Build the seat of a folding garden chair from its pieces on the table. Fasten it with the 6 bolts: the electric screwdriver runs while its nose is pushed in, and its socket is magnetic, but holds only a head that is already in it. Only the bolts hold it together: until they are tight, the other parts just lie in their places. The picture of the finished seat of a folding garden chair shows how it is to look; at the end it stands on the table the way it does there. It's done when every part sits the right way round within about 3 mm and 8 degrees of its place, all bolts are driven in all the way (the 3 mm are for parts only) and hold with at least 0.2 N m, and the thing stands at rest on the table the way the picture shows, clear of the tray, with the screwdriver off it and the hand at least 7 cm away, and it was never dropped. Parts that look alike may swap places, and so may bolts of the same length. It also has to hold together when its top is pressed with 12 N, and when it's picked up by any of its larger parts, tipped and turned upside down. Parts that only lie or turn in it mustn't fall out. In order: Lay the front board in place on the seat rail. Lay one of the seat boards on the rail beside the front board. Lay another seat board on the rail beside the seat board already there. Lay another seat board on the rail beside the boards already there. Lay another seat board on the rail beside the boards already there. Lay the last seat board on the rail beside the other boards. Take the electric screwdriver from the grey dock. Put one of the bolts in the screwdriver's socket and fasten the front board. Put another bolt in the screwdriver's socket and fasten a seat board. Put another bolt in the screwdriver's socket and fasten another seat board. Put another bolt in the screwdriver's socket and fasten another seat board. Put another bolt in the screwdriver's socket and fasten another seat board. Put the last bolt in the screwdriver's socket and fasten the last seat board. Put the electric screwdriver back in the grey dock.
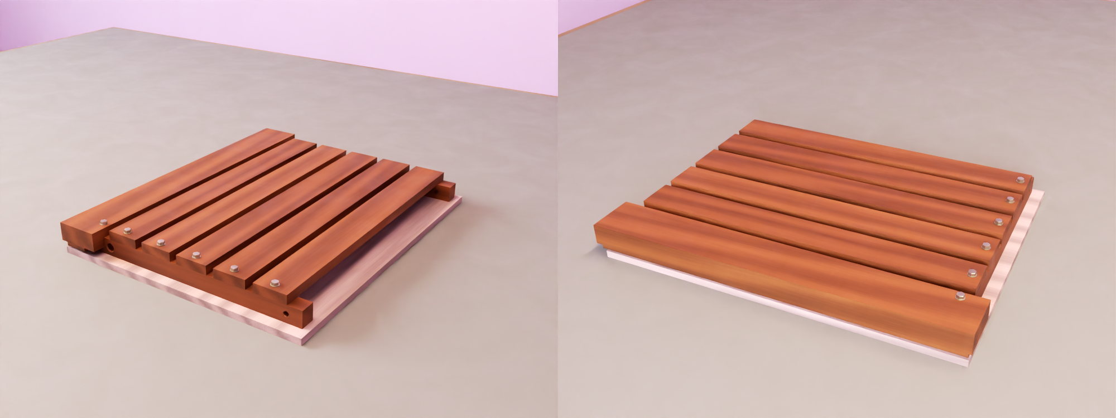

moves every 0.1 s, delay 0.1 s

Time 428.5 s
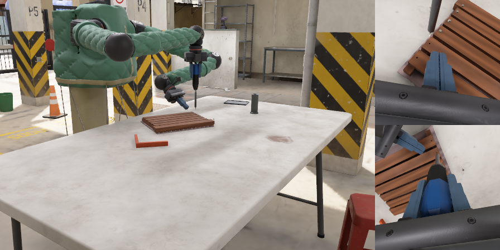C515 R509559704499600499597501525031e430513609 L499601709564557448437500422000e539547834

R498505501 L499506501
L499502502
hold
hold
hold
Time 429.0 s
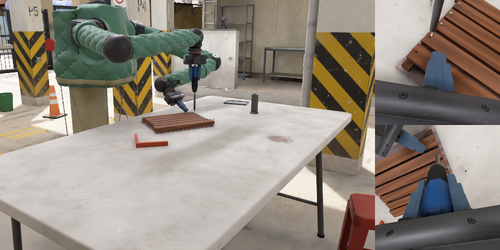C515 R509561704499600499597501525031e428515609 L498604709564558449437500422000e539549833

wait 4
R500498502
R501500502
R501503502
R501504502
R500503502
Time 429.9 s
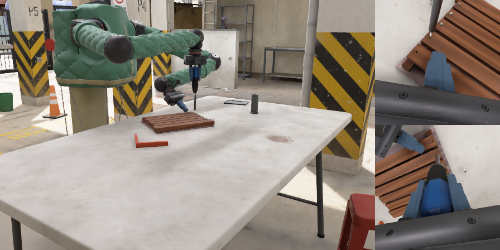C515 R509562704499600499597501525031e429515609 L498604709564558449437500422000e539549833

R499503501
R499503501
R500503501
R500503501
R500504502
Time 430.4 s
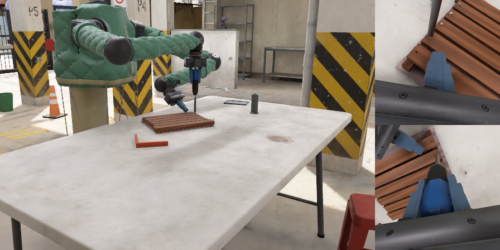C515 R510565704499600499597501525031e429517609 L498604709564558449437500422000e539549833

R499505502
R499503502
hold
R498502501
hold
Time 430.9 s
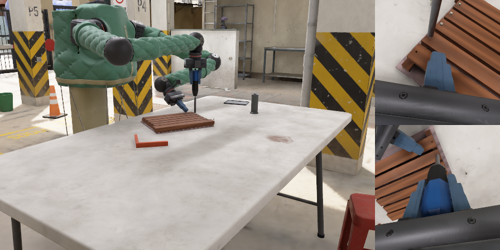C515 R509566704499600499597501525031e429517609 L498604709564558449437500422000e539549833

R499503500
hold
R500503501
hold
R499502502
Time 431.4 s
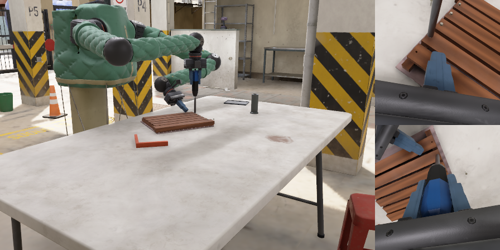C515 R509567704499600499597501525031e428518609 L498604709564558449437500422000e539549833

hold
hold
hold
Re500530505
hold
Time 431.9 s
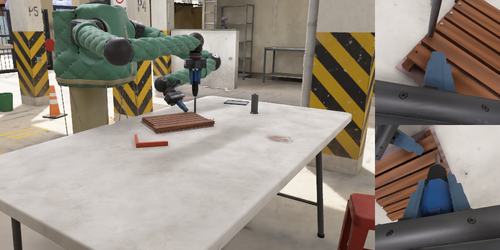C515 R509567704499600499597501525031e429518609 L498604709564558449437500422000e539549833

R499504501
hold
hold
hold
R499503501
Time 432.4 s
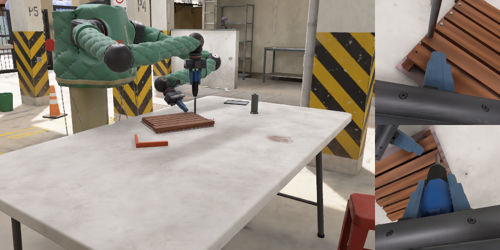C515 R509567704499600499597501525031e428524610 L498604709564558449437500422000e539549833

hold
hold
R499503502
hold
hold
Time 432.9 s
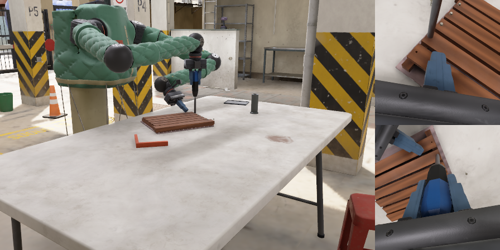C515 R509567704499600499597501525031e428524610 L498604709564558449437500422000e539549833

R499503501
hold
hold
hold
R499503501
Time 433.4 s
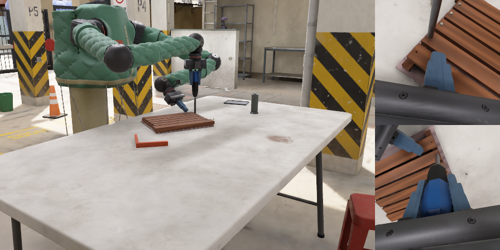C515 R509567704499600499597501525031e428525610 L498604709564558449437500422000e539549833

hold
hold
R499503502
hold
hold
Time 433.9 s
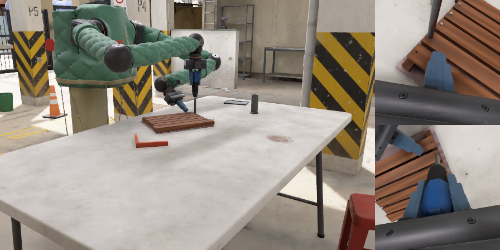C515 R509568704499600499597501525031e428525610 L498604709564558449437500422000e539549833

R499503501
hold
hold
hold
R499503501
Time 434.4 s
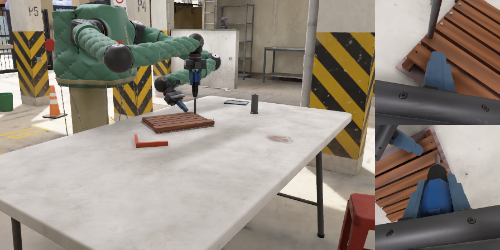C515 R509568704499600499597501525031e428525610 L498604709564558449437500422000e539549833

hold
hold
R499503502
hold
hold
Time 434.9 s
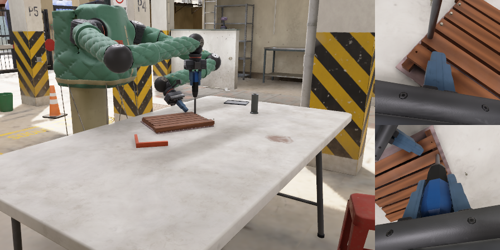C515 R509568704499600499597501526031e428525610 L498604709564558449437500422000e539549833

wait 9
L500500501
L500502501
R500501501 L500503502
R499497501 L500502502
R499490501
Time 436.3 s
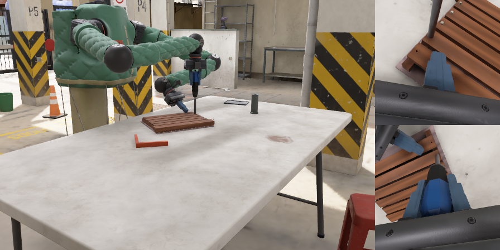C515 R509568704499600499597501525031e428525610 L498605709564558449437500422000e539549834

R499485501
R499480501
R499482502
R500487502
hold
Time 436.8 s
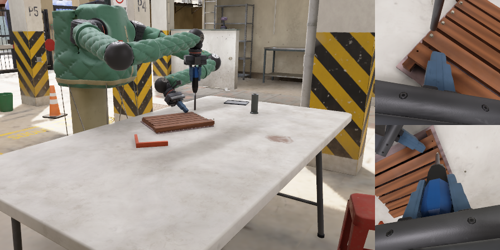C515 R509561704499600499597501525031e429522610 L498605709564557449437500422000e539549834

L499501501
R499498501
hold
hold
hold
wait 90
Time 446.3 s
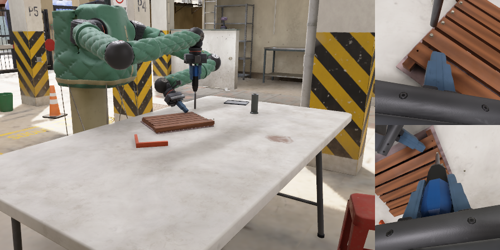C515 R509560704499600499597501525031e429521610 L498605709564557449437500422000e538550834

hold
hold
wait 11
R500495502 L499497501
R501492502 L499492502
R505487505 L500485501500499501500
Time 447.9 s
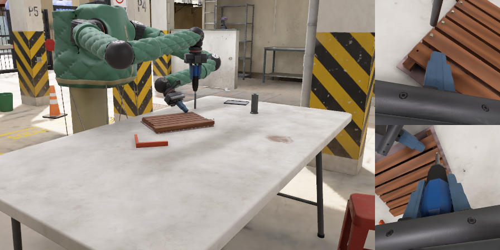C515 R510560704499600499597501525031e429521610 L498604709564557449437500422000e539549834

R510482510 L502479500500499503500
R517478515 L506478497501497507500
R524475519 L511481494502495511500
R528474523 L515487491502493515500
R530475524e534482523 L518494489503491519500
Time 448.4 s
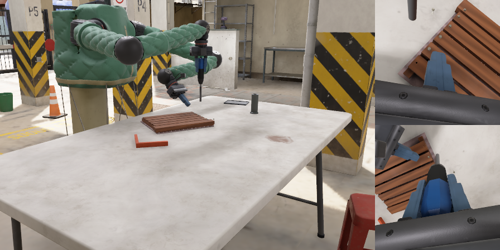C515 R518550711499600499597501525031e438517615 L502595707559566453442494419000e540545834

R531476525e532469523 L520499487504489521500e501497497
R529477523e529470523 L521501486504488521500
R529476523 L522501486505487520500
R528481524 L520505488506487520500
R529481524 L520505488507487519500
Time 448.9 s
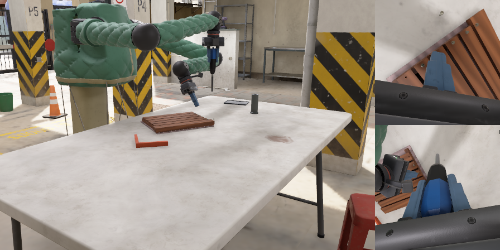C515 R535539723499600499597501525031e454504627 L513596700538587470466483408000e540543832

R530480524 L521504487507486518500
R530481524 L520505486508486518500
R529483523 L519506486509486517500
R529483523 L517507487509486515500
R528484522 L513510490508488512500
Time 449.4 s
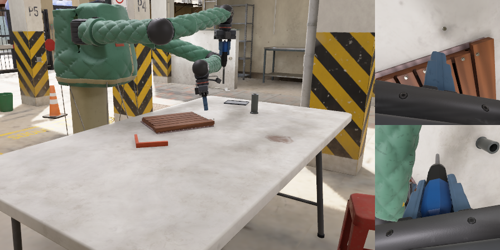C515 R551531736499600499597502525031e468498643 L525599693512599490496491401000e539545823

R529484523 L510515493506492509500
R529485523 L506521496504495505500
R529487524 L503521499502497502500
R528488523 L501518500
R524490519 L501512501
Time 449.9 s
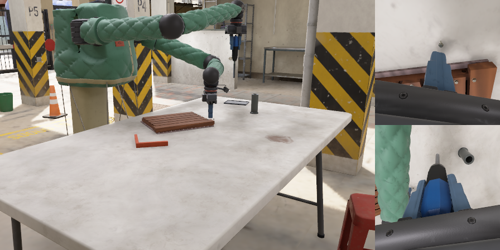C515 R568524748499600499597502525031e479492660 L529609690500600499508499400000e536550816

R519491515 L502507500
R512493509 L504502499
R507495505 L504499499
R502496502 L503497500
L503495500500500500518
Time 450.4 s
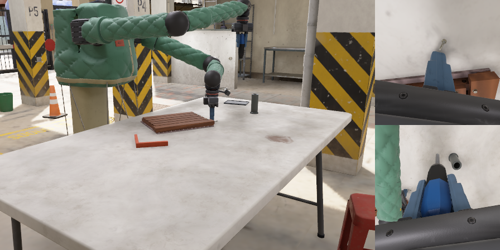C515 R576522754499600499597501525031e484489671 L531612690500600499508499400000e536551816

L503494500
L503494500
L503496500
L502497500
L501498500
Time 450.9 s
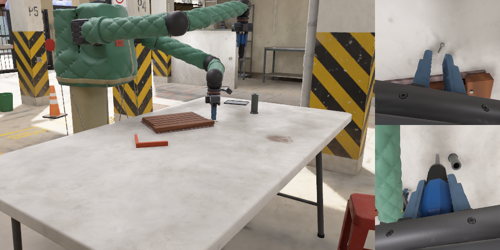C515 R576521755499600499597501525031e484489671 L534610690500600499508499400018e536550816

hold
hold
hold
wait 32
L499499500500500500495
L499499500500503500500
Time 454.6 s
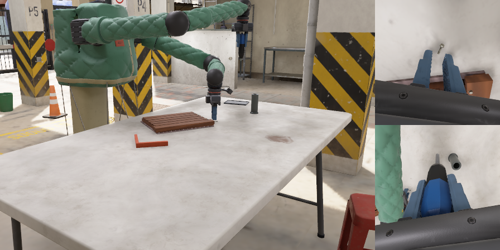C515 R576522755499600499597501525031e484489671 L534610690500600499508499400018e536550816

L499499500501508499500
L499500500501511499500
L499500499500512500500
L499501500500509500500
L499501500
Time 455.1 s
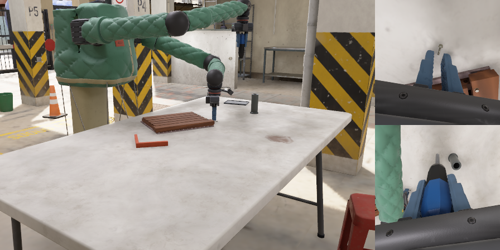C515 R576522755499600499597501525031e484489671 L534611690500600499492499400013e537549816

L499502499
L499503499
L498504500
L498504500
L499503500
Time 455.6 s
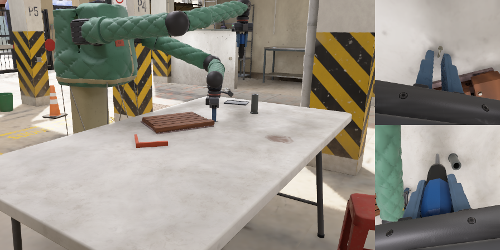C515 R576522755499600499597501525031e484489671 L534613690500600500490500400013e536550816

L499502500
L499498500
hold
hold
hold
hold
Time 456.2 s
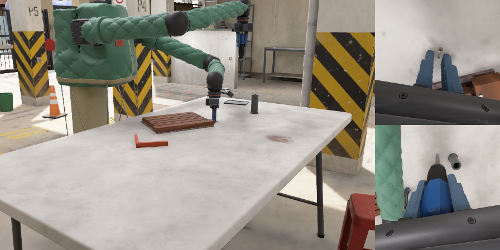C515 R576522755499600499597501525031e484489671 L534613690500600499490500400013e536550816

hold
L499499500500500500487
hold
hold
hold
hold
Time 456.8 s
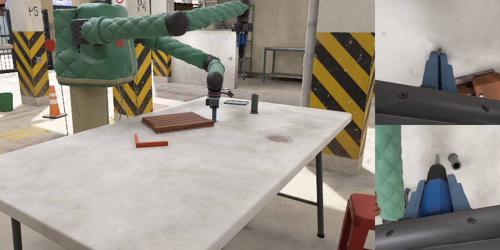C515 R576522755499600499597501525031e484489671 L534613691500600499490499400002e536550816

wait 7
L499496499
L499491499
L500483501500500499500
L502476504500500497500
L506471511499501493500
L511469518498501489500
